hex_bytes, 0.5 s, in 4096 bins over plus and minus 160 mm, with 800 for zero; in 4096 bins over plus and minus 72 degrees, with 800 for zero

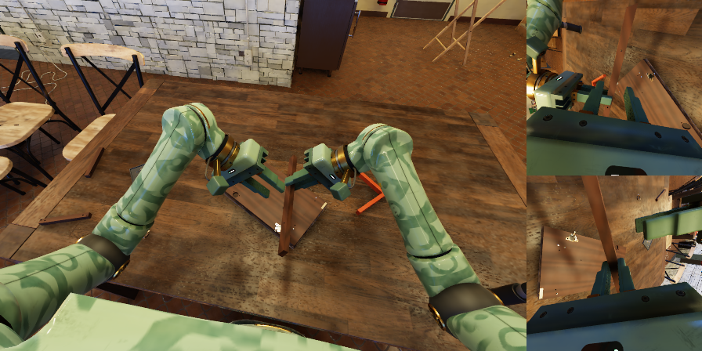R 72 433 307, -70 71 12, -70 -71 12, 14. L 19 397 266, 69 71 -13, -70 71 12, 36. Base. Camera 1396, 0 79 61, 100 0 0

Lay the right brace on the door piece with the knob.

800800800800800800FFF7F78039A58027F37F0ACA800800800
